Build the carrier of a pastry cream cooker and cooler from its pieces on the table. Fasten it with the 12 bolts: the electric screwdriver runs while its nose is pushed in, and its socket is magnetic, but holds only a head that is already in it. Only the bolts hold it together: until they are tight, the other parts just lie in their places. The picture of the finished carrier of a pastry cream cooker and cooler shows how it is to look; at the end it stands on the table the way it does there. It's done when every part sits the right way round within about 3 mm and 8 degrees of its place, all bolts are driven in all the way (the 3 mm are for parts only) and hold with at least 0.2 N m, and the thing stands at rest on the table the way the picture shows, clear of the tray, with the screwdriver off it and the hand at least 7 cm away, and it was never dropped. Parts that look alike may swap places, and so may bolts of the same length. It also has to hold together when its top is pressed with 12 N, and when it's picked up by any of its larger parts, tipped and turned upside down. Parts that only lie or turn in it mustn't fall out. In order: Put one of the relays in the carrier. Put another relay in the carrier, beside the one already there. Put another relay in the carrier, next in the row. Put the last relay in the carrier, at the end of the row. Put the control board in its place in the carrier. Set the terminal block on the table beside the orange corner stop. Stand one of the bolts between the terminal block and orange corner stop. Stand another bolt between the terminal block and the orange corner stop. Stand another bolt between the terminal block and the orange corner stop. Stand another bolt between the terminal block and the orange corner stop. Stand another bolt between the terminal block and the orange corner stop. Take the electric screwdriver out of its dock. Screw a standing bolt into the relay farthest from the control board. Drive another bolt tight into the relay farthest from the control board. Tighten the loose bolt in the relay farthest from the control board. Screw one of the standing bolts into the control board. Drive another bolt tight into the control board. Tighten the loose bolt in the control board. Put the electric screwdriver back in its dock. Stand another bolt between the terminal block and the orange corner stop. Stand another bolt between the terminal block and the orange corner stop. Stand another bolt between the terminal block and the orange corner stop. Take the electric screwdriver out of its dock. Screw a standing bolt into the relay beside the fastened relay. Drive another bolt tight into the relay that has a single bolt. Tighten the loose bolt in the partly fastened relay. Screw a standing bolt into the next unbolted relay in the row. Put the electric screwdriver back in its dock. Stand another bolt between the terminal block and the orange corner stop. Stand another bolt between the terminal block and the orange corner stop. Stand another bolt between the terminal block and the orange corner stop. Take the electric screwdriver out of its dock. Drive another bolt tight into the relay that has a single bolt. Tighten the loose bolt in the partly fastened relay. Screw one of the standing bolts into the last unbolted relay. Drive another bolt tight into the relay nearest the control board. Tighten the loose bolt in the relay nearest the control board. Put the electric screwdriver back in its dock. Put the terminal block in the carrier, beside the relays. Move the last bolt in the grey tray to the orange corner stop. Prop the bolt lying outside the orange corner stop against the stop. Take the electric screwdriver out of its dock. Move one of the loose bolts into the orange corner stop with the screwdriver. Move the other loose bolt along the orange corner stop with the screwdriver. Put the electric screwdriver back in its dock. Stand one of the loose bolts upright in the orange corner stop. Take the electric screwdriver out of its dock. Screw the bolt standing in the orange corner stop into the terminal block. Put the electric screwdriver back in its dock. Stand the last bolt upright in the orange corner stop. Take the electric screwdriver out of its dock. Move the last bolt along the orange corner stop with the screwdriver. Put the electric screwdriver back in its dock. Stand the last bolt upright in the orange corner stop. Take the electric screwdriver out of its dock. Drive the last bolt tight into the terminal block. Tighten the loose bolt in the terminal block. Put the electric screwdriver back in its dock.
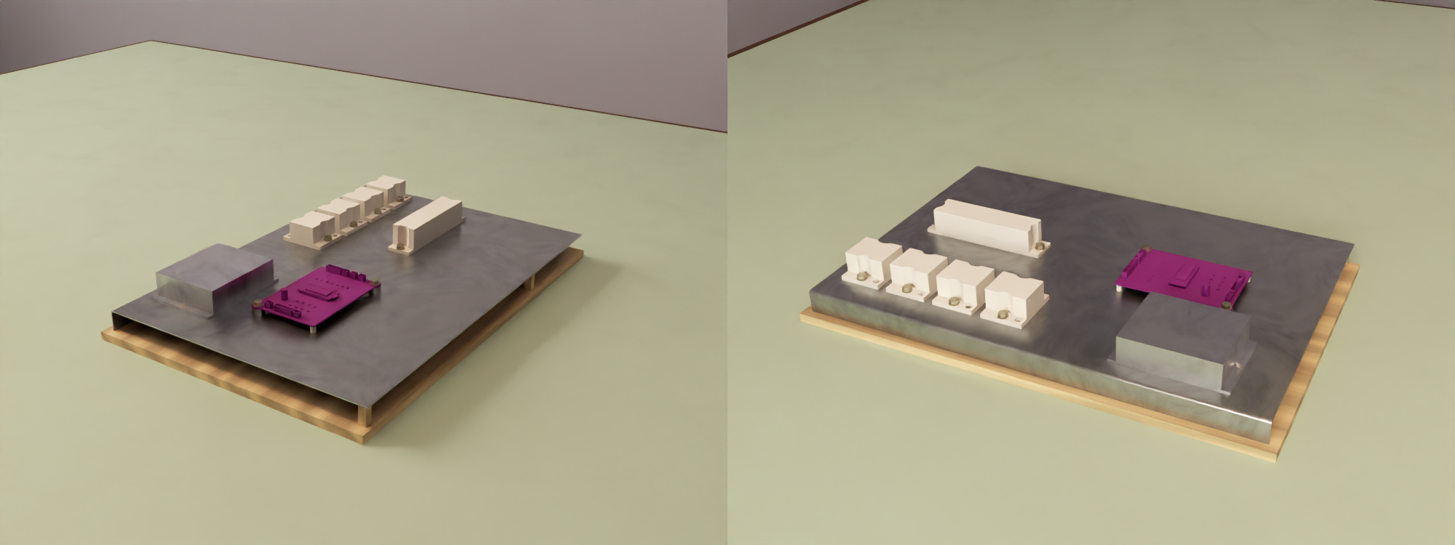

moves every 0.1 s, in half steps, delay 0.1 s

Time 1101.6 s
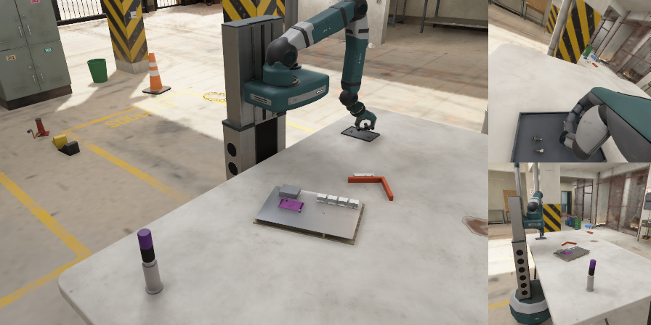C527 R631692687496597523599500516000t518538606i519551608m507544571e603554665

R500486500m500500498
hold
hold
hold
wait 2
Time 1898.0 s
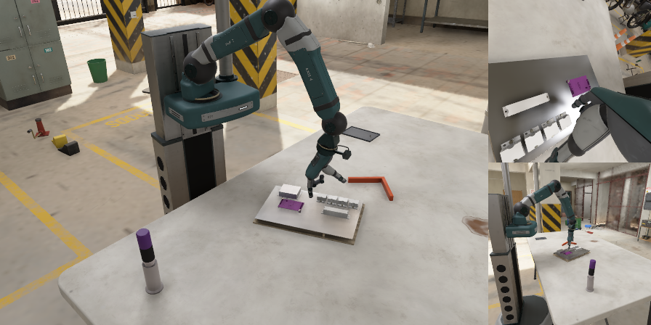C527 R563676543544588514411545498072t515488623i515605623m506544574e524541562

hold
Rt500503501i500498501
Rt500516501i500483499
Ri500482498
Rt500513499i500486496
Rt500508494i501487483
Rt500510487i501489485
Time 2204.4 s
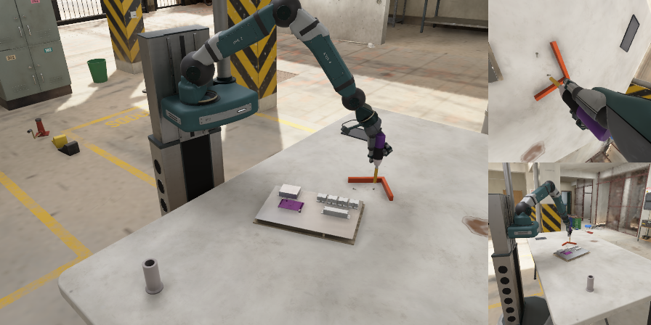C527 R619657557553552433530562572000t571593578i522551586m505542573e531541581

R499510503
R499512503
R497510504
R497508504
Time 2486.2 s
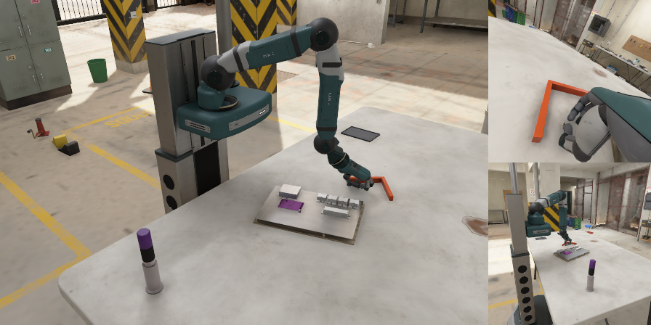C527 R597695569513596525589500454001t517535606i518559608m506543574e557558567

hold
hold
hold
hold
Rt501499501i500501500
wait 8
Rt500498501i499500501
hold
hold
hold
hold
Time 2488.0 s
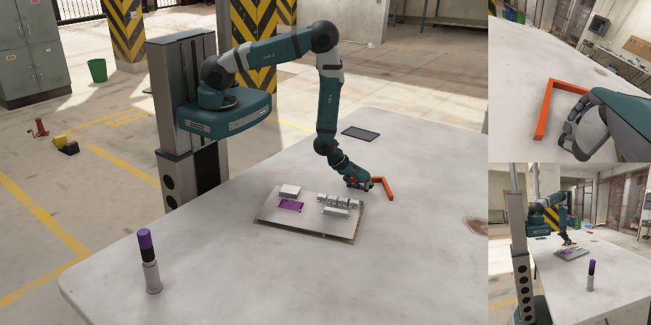C527 R597697569513596525589500454002t518534606i518559608m506543574e558559567

Rt500504500i501495500
hold
Ri501495500
Rt500503500i501495500
R499500498i500496500
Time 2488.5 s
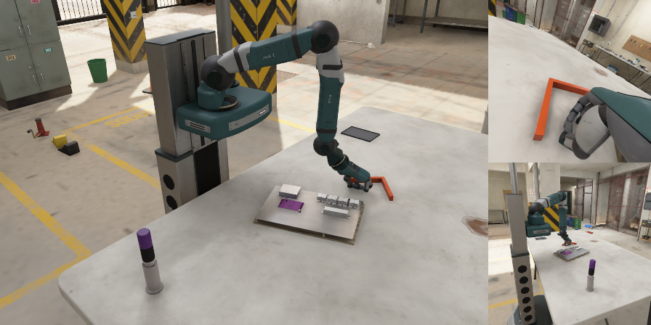C527 R597697569513596525589500454000t518538606i519554608m506543574e558559567

R499498498t500498499i500499499
R500496500t500501499i500497499m500500497
R500490500
R500486500i500497499m500500497
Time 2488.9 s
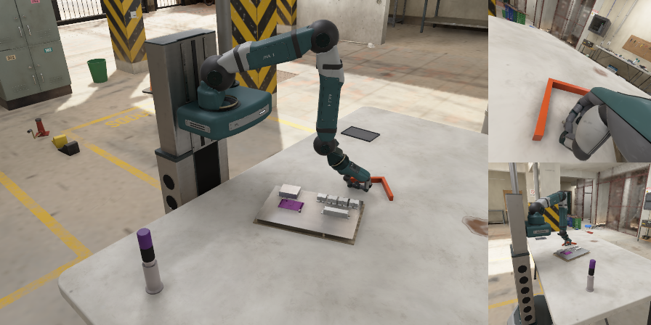C527 R597696569513596525589500454000t518538606i519551608m506543572e557558567

R500482500m500500497
R499480498t500502499m500500497
R499480498
R500484500
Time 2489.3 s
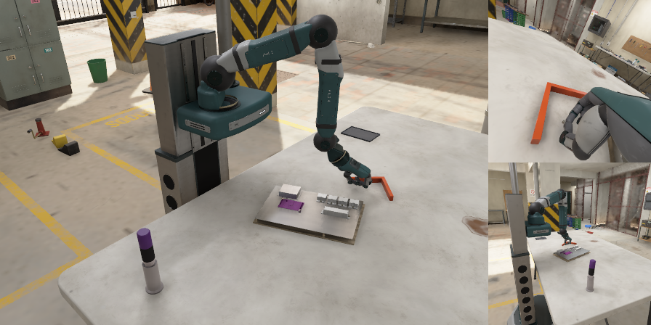C527 R597692569513596525589500454000t518538606i519551608m507544569e556555567

R498492501
R500496500
hold
hold
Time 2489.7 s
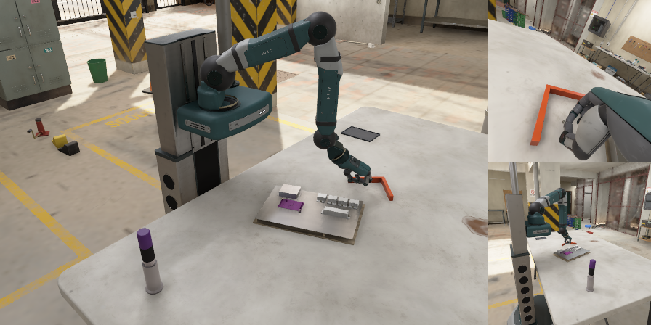C527 R597690569513596525589500454000t518538606i519551608m507544569e555553567

hold
hold
hold
hold
Rm500500499
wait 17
R513498505496494497500
R537492513491486495500
R561488522487478495500
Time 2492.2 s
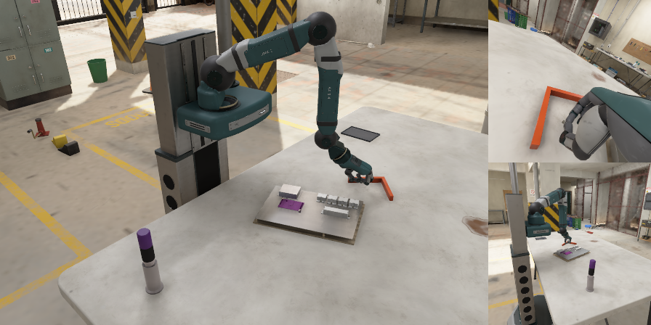C527 R599690570513596524590498457000t518538606i519551608m507544568e555553567

R578484529481472493500
R579488531480470492500
R570496527482476491500
R549506519488484493500
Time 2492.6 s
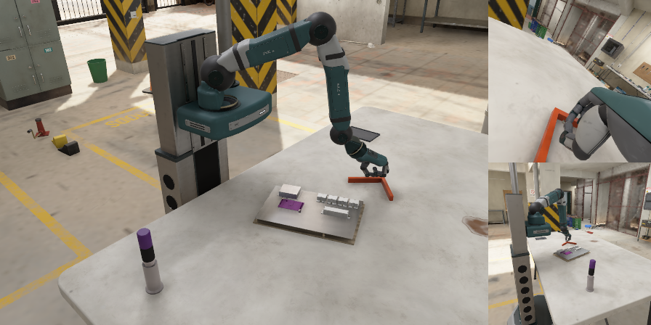C527 R615688575514598513597489477000t518538606i519551608m507544568e556554572

R522516509494492496500
R506516504
hold
hold
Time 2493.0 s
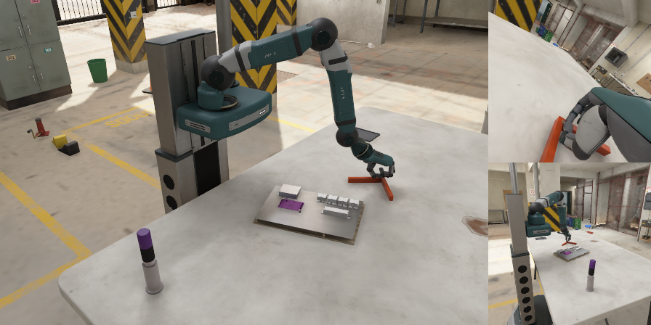C527 R620690577516598510597486483000t518538606i519551608m507544568e558559574

R500500500
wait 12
R500502500
R498504501
hold
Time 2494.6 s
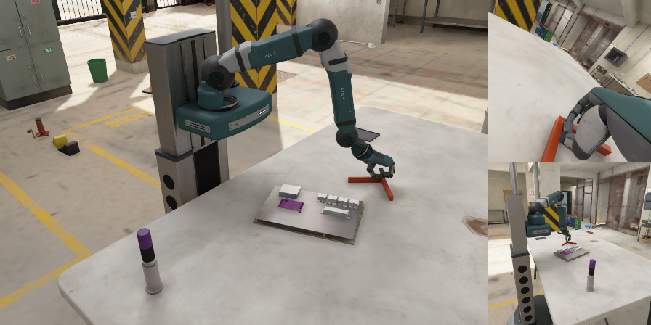C527 R620691577516598510597486482000t518538606i519551608m507544568e558559574

hold
hold
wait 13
R502502499
hold
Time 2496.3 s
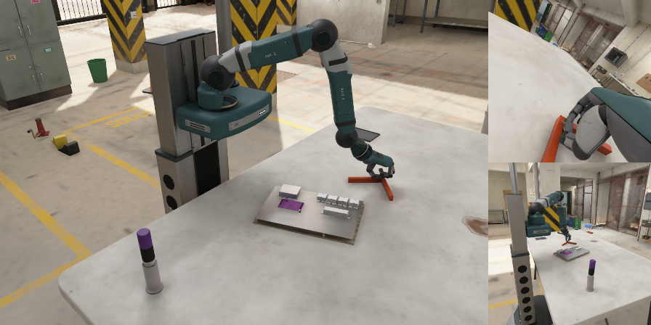C527 R620691577516598510597486482000t518538606i519551608m507544568e558559574

hold
hold
hold
hold
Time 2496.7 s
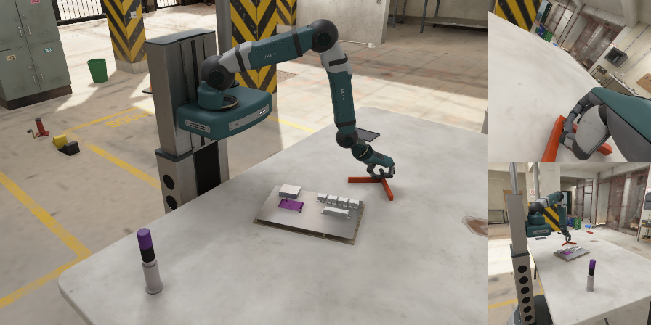C527 R620691577516598510597486482000t518538606i519551608m507544568e558559574

hold
hold
hold
hold
hold
hold
hold
hold
hold
hold
hold
R499500498
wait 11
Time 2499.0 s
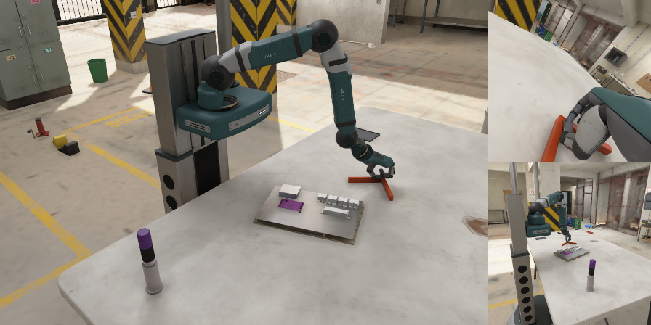C527 R620691577516598510597486482000t518538606i519551608m507544568e558559574

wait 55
Rt500501500
hold
Rm500500501
R499500503
Rm500500502
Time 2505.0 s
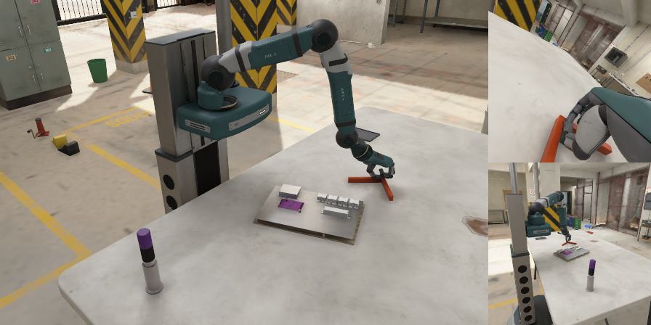C527 R620691577516598510597486482000t518538606i519551608m507544568e558559574

hold
R500502500i500499499
hold
R499502498m500500501
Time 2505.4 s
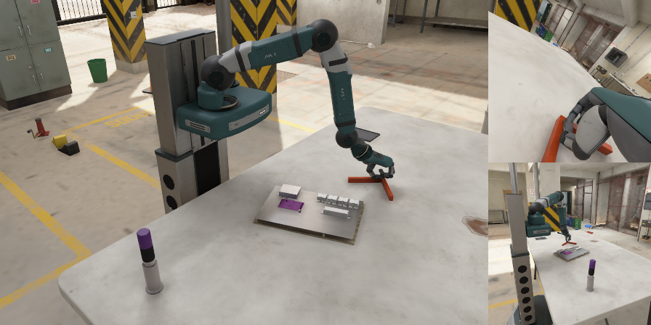C527 R620691577516598510597486482000t518538606i519551608m507543570e558560574

R499502498
hold
hold
hold
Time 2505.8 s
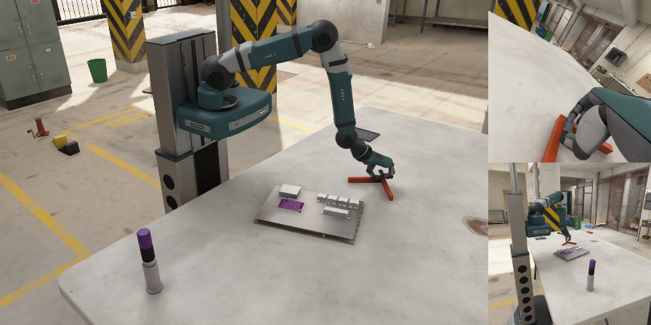C527 R620692577516598510597486482000t518538606i519551608m507543570e558560574

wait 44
Ri500499500
hold
hold
hold
hold
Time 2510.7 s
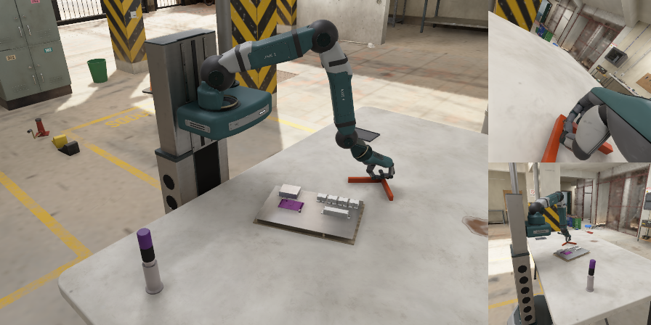C527 R620692577516598510597486482000t518538606i519551608m507543570e558560574

hold
hold
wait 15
R500502500
R502502499
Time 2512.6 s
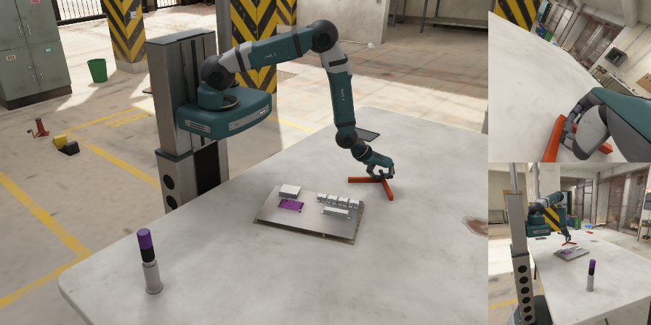C527 R620692577516598510597486482000t518538606i519551608m507543570e558560574

hold
hold
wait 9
Rt499501500
hold
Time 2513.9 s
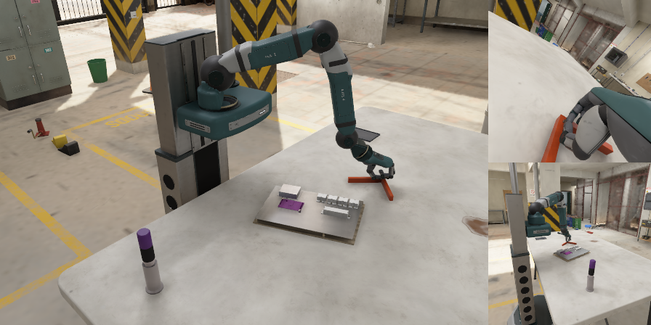C527 R620692577516598510597486482000t518538606i519551608m507543570e558560574

Ri500498499
hold
hold
hold
hold
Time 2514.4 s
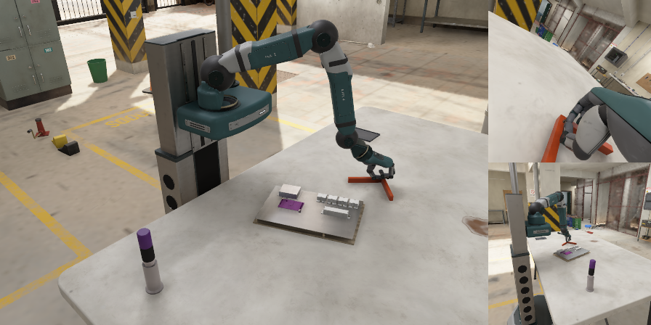C527 R620692577516598510597486482000t517538606i519551608m507543570e558560574

hold
hold
hold
hold
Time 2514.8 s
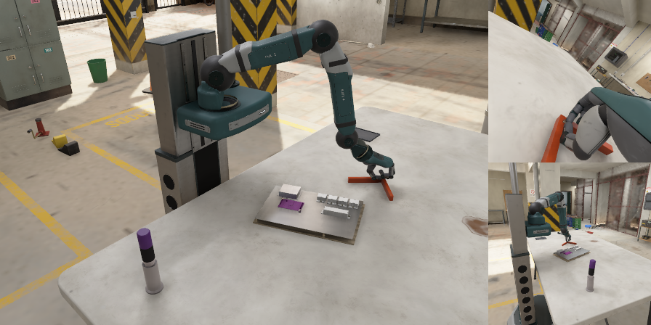C527 R620692577516598510597486482000t517538607i519551608m507543570e558560574

hold
hold
Ri500499499
R500502500
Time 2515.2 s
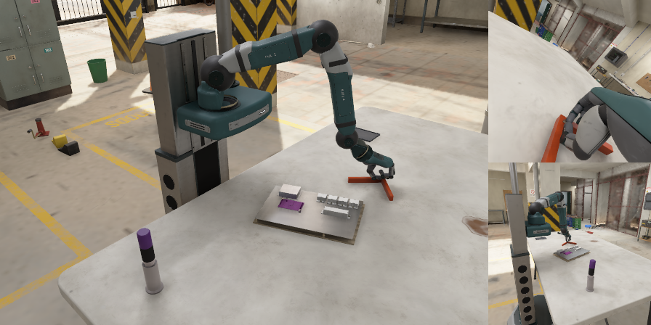C527 R620692577516598510597486482000t517538607i519551608m507543570e558560574

Rt501501499
hold
hold
Ri500499500
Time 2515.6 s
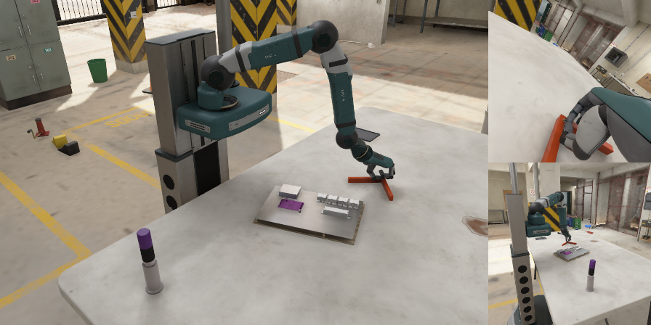C527 R620692577516598510597486482000t517538606i519551607m507543570e558560574

hold
hold
hold
hold
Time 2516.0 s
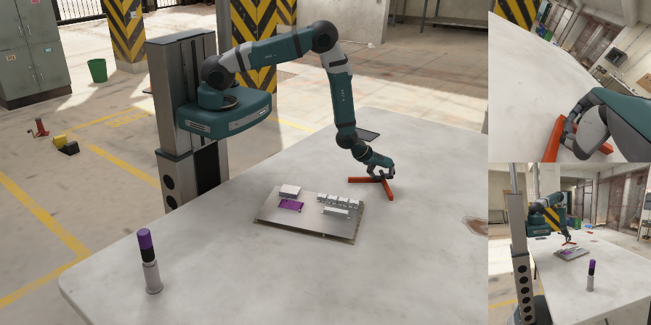C527 R620692577516598510597486482000t517538606i519551607m507543570e558560574

hold
hold
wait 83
Rt501502499
R500498500t501503499i500498500m500500499
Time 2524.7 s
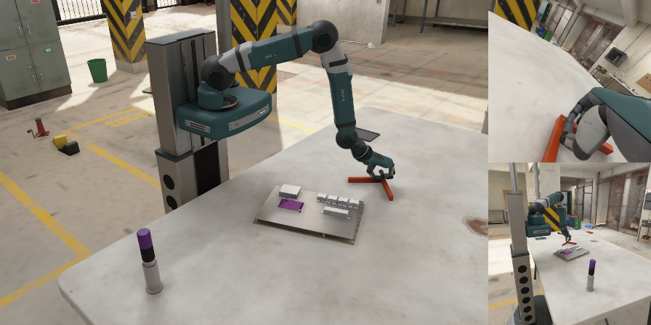C527 R620692577516598510597486482000t517538606i519551607m507543570e558560574

hold
Rm500500498
hold
R499500498
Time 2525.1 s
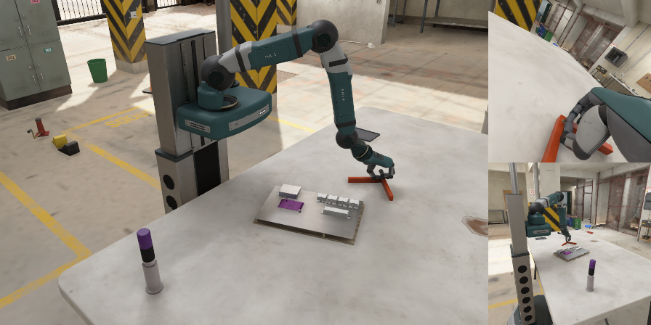C527 R620692577516598510597486482000t517538606i519551608m507543569e558560574

hold
hold
R499500498
hold
hold
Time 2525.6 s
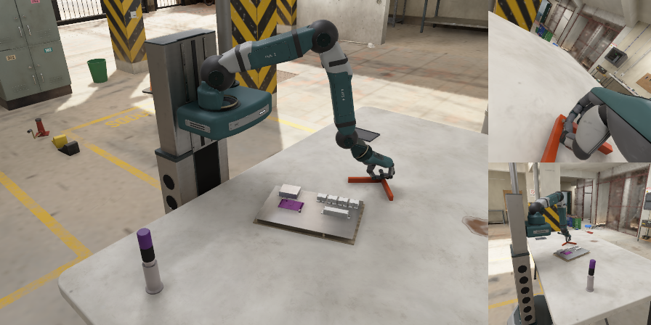C527 R620692577516598510597486482000t518539606i519551608m507543569e558560574

hold
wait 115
Ri501498498
hold
hold
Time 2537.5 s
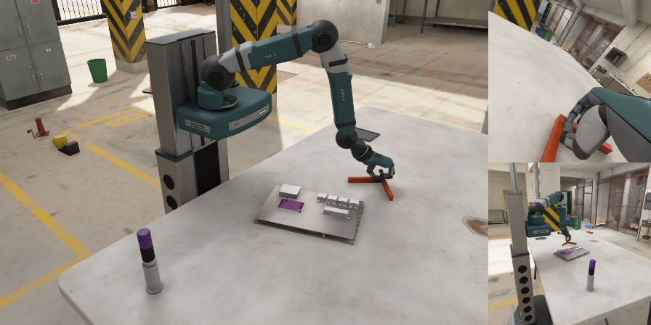C527 R620692577516598510597486482000t518539606i519551608m507543569e558560574

R498500501
hold
R500500500
hold
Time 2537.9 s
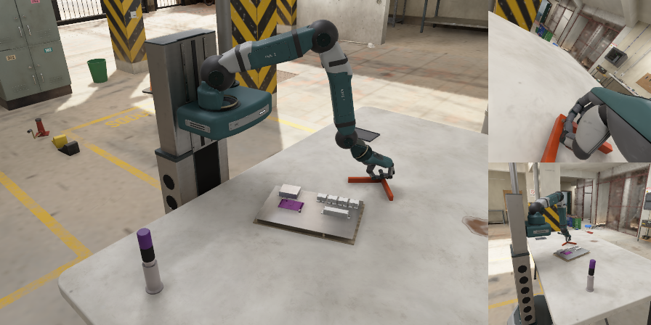C527 R620692577516598510597486482000t518539606i520551608m507543568e558560574

hold
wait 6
Rt501502499
hold
hold
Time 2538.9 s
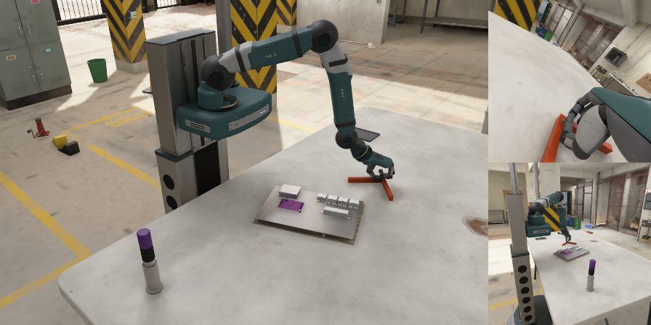C527 R620692577516598510597486482000t518539606i520551608m507543568e558560574

R501500497i500498499
hold
hold
hold
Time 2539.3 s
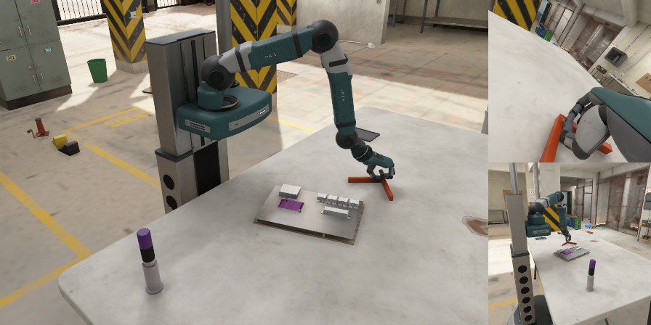C527 R620692576516598510597486482000t519539606i520551608m507543568e558560573

hold
hold
hold
hold
hold
hold
hold
hold
Rt500502499
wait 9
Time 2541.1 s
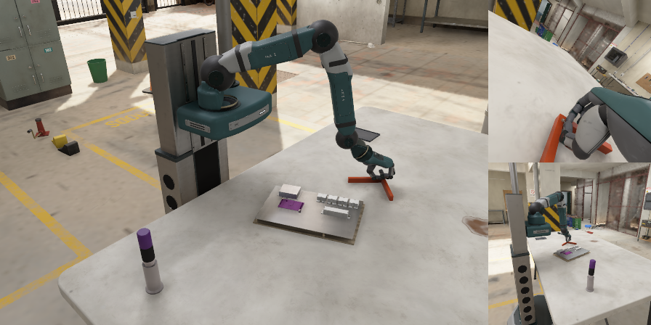C527 R620692576516598510597486482000t518539606i520551608m507543568e558560573

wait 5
Rt500501499i500499499
Rt500499500i500501500
Rt500497500i500502500
Ri500503500
Rt500499500i500504500m500500502
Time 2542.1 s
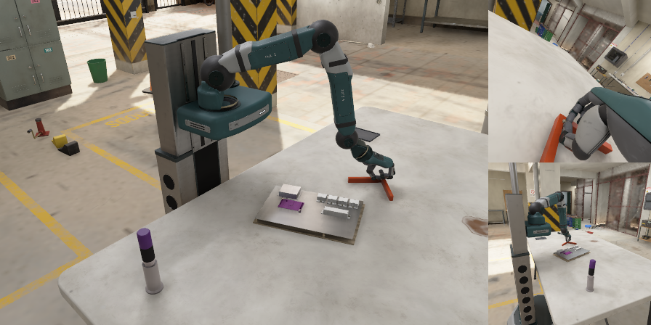C527 R620692576516598510597486482000t518537606i520553608m507543568e558560573

Rt499501500i499503500m500500504
Ri499502500m500500504
Rm499500504
hold
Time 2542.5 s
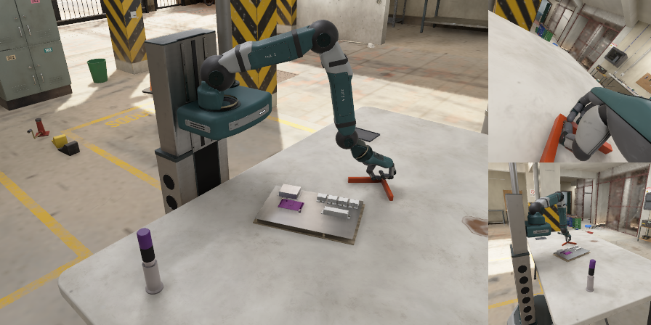C527 R620692576516598510597486482000t518537606i519556608m506543574e558560573

hold
hold
hold
hold
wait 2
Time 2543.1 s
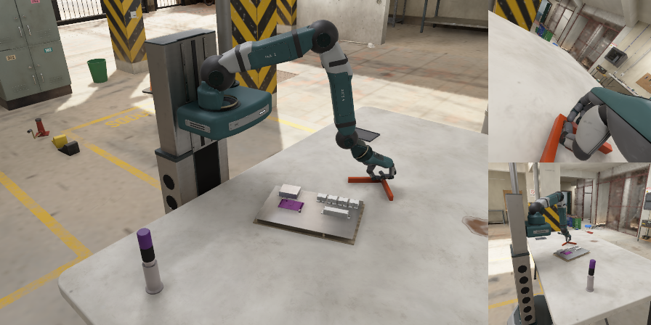C527 R620692576516598510597486482000t518537606i519556608m506543574e558560573

hold
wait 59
R499500498
hold
R499500498
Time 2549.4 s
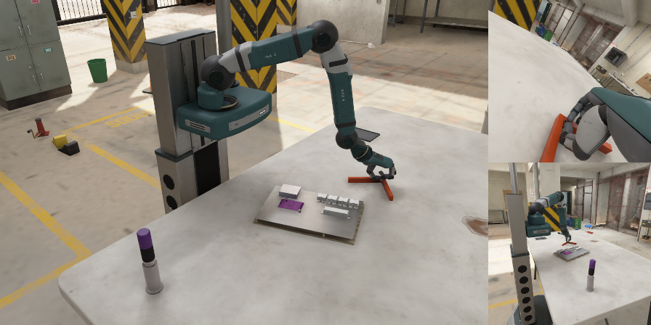C527 R620692576516598510597486482000t518537606i519556608m506543574e558560573

R501498497
R500498496t500498500i500502500
R498498496500500500500
R498496496
R499492494
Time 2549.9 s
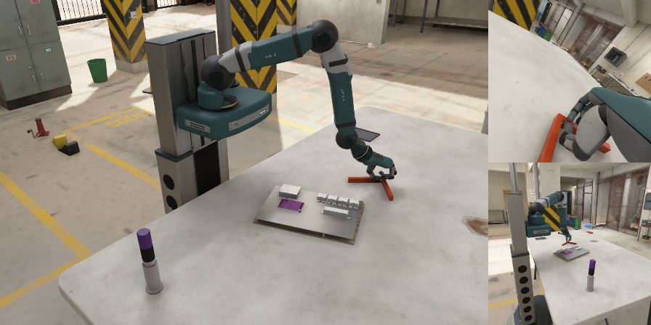C527 R620692576516598510597486482000t517536606i519558608m506543574e558560573

R498488492500500500500t500498500i499502500
R498484490t500498500
R498482487498502501500
R499484489i500501500
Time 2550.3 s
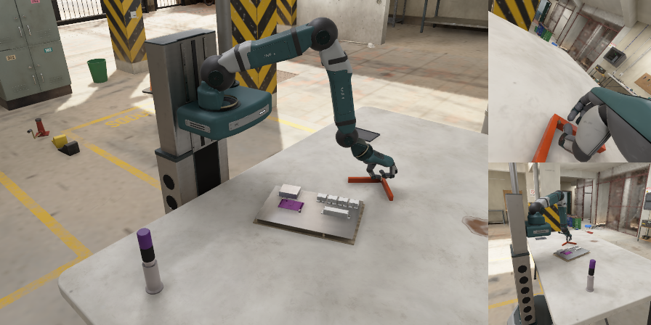C527 R620689574516598509597486481002t517534606i518560608m506543574e557556572

R499486494i500501500
R500490496
R499494498
hold
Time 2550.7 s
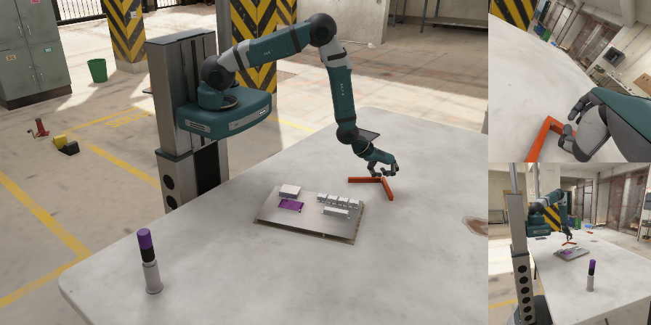C527 R620686572516598509597486481003t517534606i518560608m506543574e556555571

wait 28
E499500
E488498
E464494
E433488
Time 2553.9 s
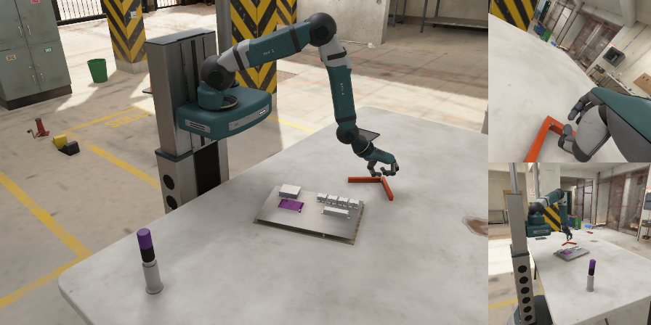C527 R620686572516598509597486481003t517534606i518561608m506543574e556554571

E401482
E374477
E355474
E346472
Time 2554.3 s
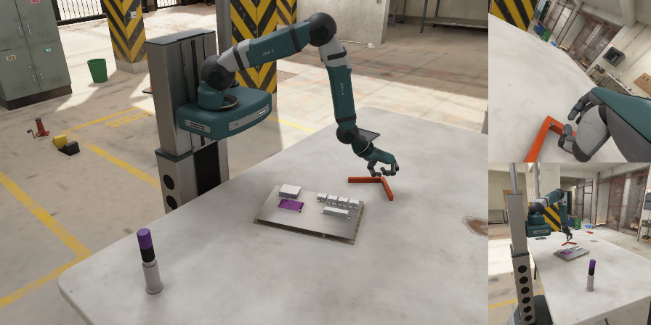C527 R620686572516598509597486481003t517534606i518561608m506543574e556554571

E346472
E357474
E376477
E404482
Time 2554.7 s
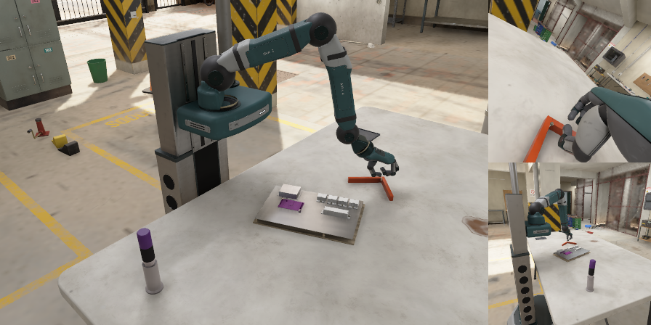C527 R620686572516598509597486481003t517534606i518561608m506543574e556554571

E437488
hold
hold
hold
